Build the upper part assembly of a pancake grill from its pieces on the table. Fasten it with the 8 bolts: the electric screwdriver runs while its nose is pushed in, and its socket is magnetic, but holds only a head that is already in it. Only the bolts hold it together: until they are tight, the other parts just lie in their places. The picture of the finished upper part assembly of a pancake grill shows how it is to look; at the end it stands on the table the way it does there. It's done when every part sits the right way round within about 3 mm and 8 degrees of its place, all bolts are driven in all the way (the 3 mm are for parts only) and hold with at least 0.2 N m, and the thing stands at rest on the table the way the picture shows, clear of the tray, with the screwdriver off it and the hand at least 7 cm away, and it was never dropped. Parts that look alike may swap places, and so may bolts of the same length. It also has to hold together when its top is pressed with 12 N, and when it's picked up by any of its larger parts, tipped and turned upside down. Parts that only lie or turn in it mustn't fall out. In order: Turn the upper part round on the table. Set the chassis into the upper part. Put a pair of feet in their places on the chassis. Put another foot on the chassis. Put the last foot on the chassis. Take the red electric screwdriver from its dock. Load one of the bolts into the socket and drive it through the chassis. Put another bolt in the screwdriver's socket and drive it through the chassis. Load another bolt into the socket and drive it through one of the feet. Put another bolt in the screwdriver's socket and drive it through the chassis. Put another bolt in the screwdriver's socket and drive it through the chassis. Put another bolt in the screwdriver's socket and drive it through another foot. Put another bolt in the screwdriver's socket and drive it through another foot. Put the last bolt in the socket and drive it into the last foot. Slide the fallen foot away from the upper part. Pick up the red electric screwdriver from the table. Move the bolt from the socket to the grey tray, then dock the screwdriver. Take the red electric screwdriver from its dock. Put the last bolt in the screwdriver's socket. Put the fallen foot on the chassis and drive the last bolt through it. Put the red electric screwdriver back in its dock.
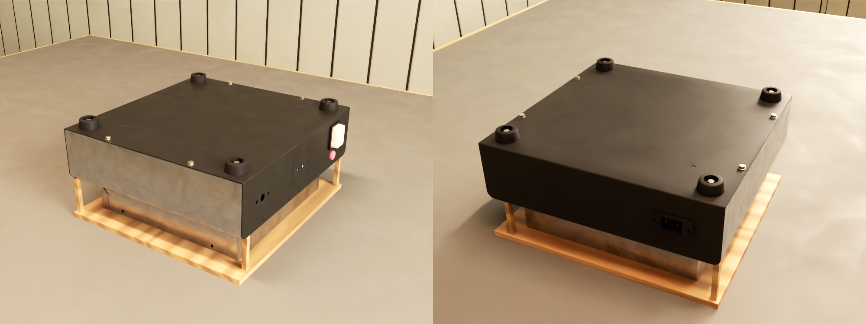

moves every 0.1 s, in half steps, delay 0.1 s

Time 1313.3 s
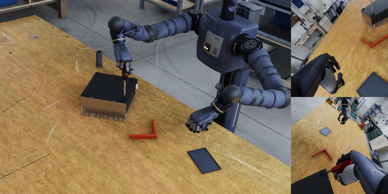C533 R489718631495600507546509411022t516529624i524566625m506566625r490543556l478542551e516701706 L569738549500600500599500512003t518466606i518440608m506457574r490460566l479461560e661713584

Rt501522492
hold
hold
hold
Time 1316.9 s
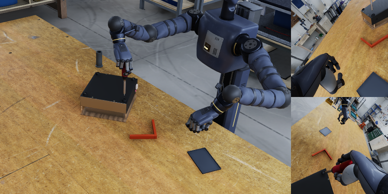C533 R489718631495600507546509411022t515529624i524566625m506566625r490543556l478542551e516701706 L569738549500600500599500512003t518466606i518440608m506457574r490460566l479461560e661713584

hold
hold
hold
hold
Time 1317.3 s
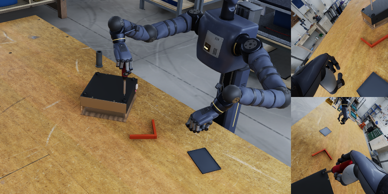C533 R489718631495600507546509411022t515529624i524566625m506566625r490543556l478542551e516701706 L569738549500600500599500512003t518466606i518440608m506457574r490460566l479461560e661713584

R502496501
R504492499500502500500 L498500506504500501500
R509488498500504500500 L494502513508500500500
R521482498500510500500e493506511 L489504524514500502500
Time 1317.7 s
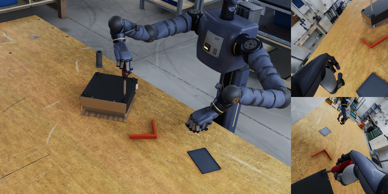C533 R489717631495600507545509411022t515529624i524566625m506566625r490543556l478542551e516701706 L569738549500600502599500512003t518466606i518440608m506457574r490460566l479461560e661713584

R532476496500516500500e486508519 L485506531522500502500e488508499
R547472494500524500500e485508523 L481510540530500504500
R560470492500530500500e485504523 L479510548534500505500
R567472489500534500500e486498521 L477516552536500504500
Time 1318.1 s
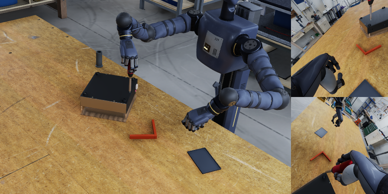C533 R497712630496600508532509406022t515529624i524566625m506566625r490543556l478542551e514702709 L565740557498598520599500512003t518466606i518440608m506457574r490460566l479461560e658714583

R568468488500536500500e489484518 L476516549536500504500e482522503
R569468490500536500500e493478511 L476514549536500506500
R570466494500536500500e493470509 L476512551534500505500e488516507
R572472495500536500500 L477514554534500503500
